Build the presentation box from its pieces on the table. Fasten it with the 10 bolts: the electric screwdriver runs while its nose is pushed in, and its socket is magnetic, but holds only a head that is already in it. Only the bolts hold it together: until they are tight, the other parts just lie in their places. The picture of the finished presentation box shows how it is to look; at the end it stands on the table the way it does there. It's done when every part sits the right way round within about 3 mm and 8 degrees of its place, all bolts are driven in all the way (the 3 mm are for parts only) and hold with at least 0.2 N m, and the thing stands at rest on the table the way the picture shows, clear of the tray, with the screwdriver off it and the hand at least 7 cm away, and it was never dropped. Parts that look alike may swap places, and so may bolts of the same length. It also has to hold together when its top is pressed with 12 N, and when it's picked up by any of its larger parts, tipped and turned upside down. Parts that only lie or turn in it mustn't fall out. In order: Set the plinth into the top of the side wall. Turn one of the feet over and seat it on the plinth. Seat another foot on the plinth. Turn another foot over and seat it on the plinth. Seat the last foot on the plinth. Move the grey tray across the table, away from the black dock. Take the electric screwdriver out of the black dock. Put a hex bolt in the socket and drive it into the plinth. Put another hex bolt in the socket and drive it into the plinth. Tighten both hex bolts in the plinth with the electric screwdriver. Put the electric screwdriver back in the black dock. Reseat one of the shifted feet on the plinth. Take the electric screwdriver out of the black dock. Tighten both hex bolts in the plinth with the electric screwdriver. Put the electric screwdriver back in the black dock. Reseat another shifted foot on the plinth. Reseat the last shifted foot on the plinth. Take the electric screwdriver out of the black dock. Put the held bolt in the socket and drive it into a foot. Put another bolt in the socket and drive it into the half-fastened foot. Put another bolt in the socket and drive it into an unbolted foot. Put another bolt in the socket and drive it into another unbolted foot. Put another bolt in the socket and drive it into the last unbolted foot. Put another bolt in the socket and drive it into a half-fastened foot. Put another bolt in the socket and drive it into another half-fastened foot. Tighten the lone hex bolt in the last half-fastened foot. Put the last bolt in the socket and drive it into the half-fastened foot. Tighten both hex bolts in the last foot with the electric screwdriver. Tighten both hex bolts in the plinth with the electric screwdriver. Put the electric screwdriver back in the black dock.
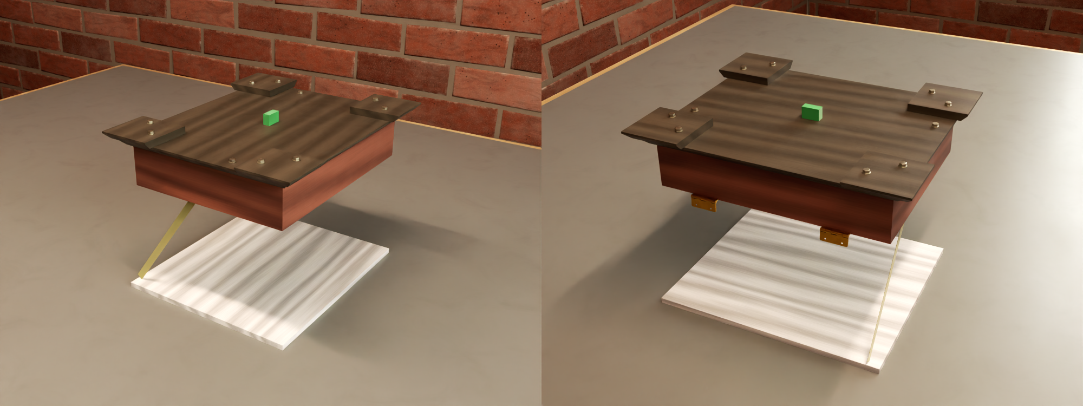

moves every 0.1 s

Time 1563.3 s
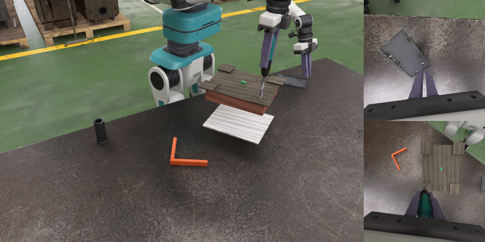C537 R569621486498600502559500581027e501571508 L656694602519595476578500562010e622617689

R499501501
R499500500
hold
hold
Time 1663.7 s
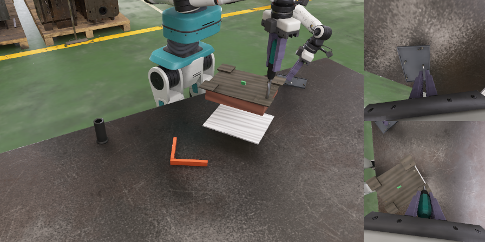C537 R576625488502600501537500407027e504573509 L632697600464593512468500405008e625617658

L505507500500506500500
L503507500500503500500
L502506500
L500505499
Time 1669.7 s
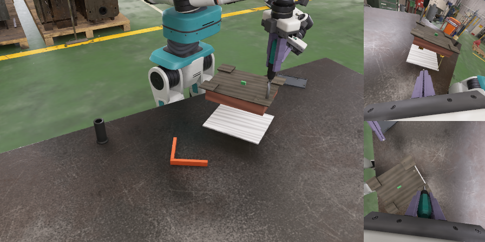C537 R576625488502600501537500407027e504573509 L600665567442554439419453536002e621624681

L479479480473512497500
L479479481473510496500
L480479482473508496500
L482479484473506496500
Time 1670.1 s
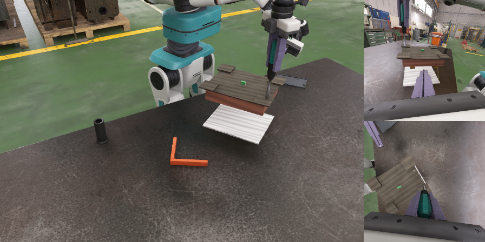C537 R576625488502600501537500407027e504573509 L591655558434530431425478563002e615633677

L485483487476504496500
L490489491483503497500
L494493495491502499500
L497497499497500499500
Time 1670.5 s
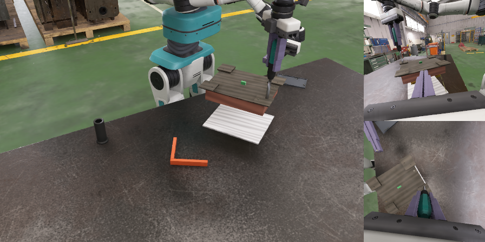C537 R576625488502600501537500407027e504573509 L587650554431514429428499569002e610639674

hold
L500500500500500500500
L500500500
hold
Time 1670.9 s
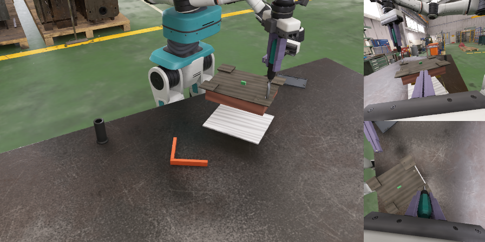C537 R576625488502600501537500407027e504573509 L586649554432514428428500569002e610640674

hold
hold
R500497500
R500495500
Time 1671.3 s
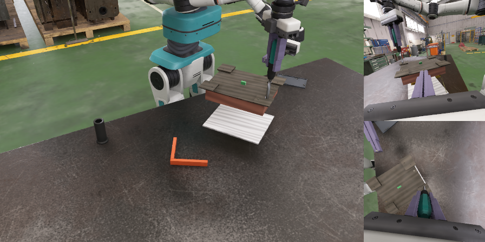C537 R576625488502600501537500407027e504573509 L586649554432514428428500569002e610640674

R500493500
R500491501
R500491501
R500489502500501500500
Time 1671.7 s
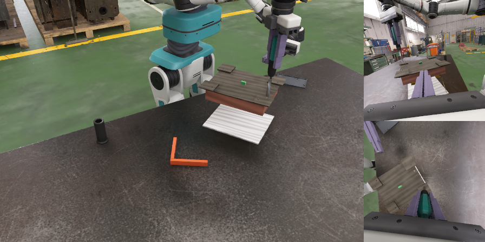C537 R576622488502600500537500407027e504571509 L586649554432514428428500569002e610640674

R500488505500502500500
R501488513500506500500
R503489524500512500500
R505490533500516500500
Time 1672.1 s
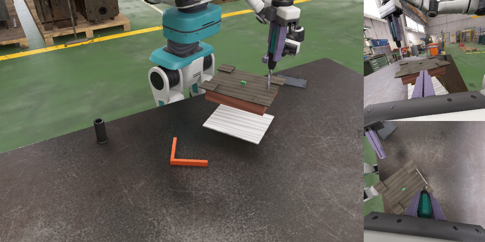C537 R577617494502600500528499404027e504569510 L586649554432514428428500569002e610640674

R506491540501519500500e501492503
R507492544501522500500
R507493544500523500500
R507493545500523500500
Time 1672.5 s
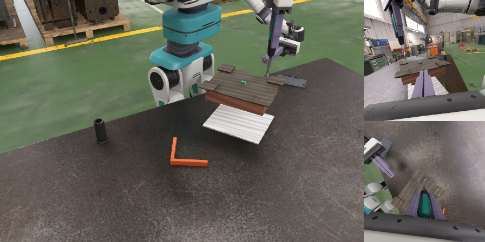C537 R580614513503600499496499400027e505566511 L586649554432514428428500569002e610640674

R506493546501523500500
R507493547501523500500
R508494547501523500500
R507495545500522500500
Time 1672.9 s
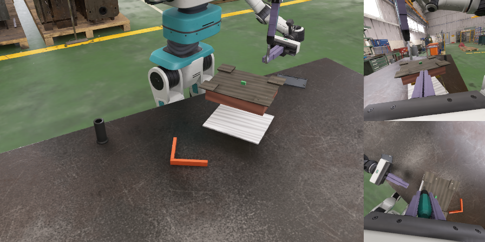C537 R583612533502600499462500408027e511563515 L586649554432514428428500569002e610640674

R505495544500522500500
R504496540500520500500
R504500534501517500500
R504504523501512500500
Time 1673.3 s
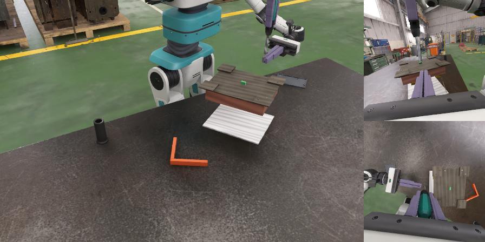C537 R585611551502600498436499423027e518560521 L586649554432514428428500569002e610640674

R502505513500506500500
R500503506500503500500
hold
hold
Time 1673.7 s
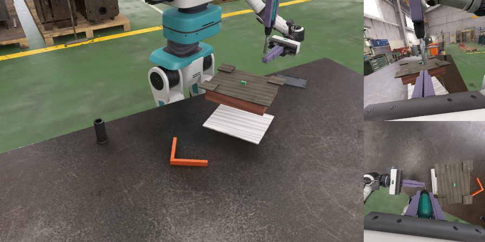C537 R585612555502600498431500427027e519560522 L586649554432514428428500569002e610640674

hold
hold
R500499500
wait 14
R500500500
R501501500
R502504499
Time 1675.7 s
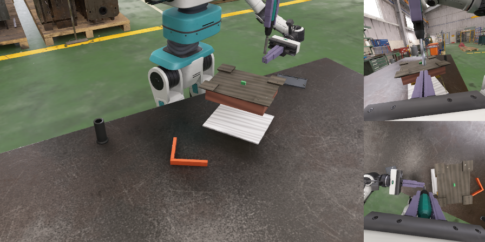C537 R586613555502600498431500427027e519560522 L586649554432514428428500569002e610640674

R503506498
R503508498
R502507499
R500506500
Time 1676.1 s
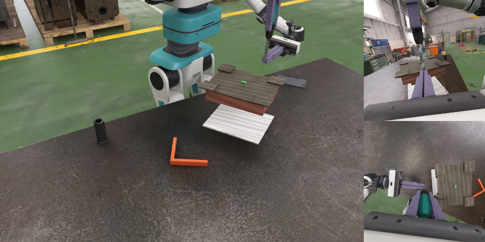C537 R587616554502600498431500427027e520562522 L586649554432514428428500569002e610640674

R499505500
R499505500
R500505500
hold
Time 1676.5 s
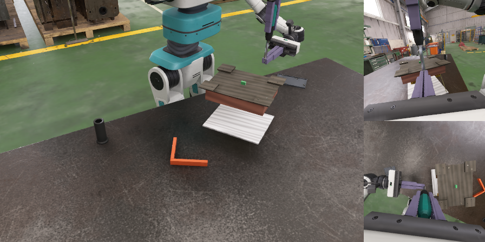C537 R587618554502600498431500427027e520563522 L586650554432515428428499569002e610640674

hold
hold
hold
hold
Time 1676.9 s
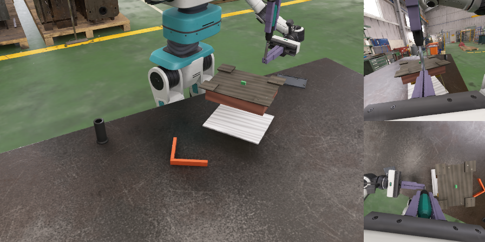C537 R587618554502600498431500427027e520563522 L586650554432515428428500569002e610640674

R499501500
R499499500
R500497500
R500497501
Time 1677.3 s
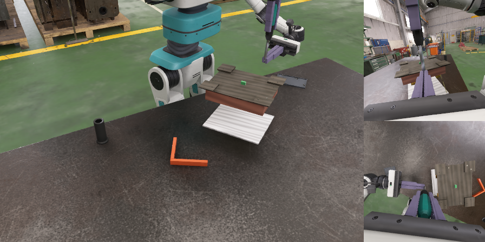C537 R587617554502600498431500427027e520562522 L586649554432514428428500569002e610640674

R500498501
hold
hold
L500501500500500500500
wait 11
L500500500500500500515
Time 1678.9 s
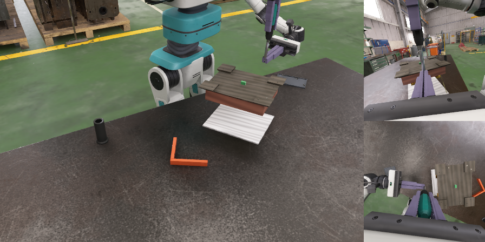C537 R587617554502600498431499427027e520562522 L586649554432513428428500569002e610640674

L500501500500500500511
R500498500
hold
hold
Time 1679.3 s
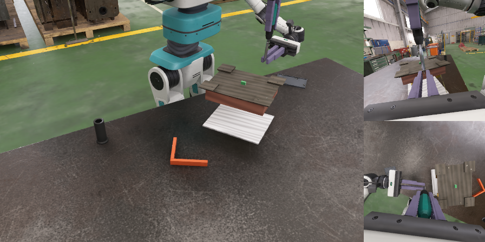C537 R587616554502600498431500427027e520562522 L586650554432513428428500569013e610640674

R500498500 L500499501
R500496500 L501499502
R499492500 L504501505502500500500
R500490500500499500500 L507504508506500501496
